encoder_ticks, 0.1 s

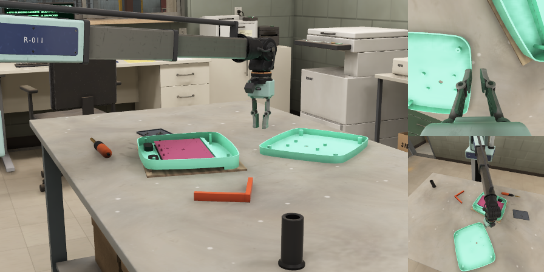R joints -21 84 257 257 -2 -86 -20, 949 333 80, -2 -4 -100, -66 75 -1, 18. Torso joints 675. Base. Camera 56 -1239 473, 40 89 -23, 91 -41 -1
1810,3006,257,257,2021,1069,1821,18,675,0,0,2048

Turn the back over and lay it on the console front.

1817,2996,266,266,2034,1101,1847,18,675,0,0,2048
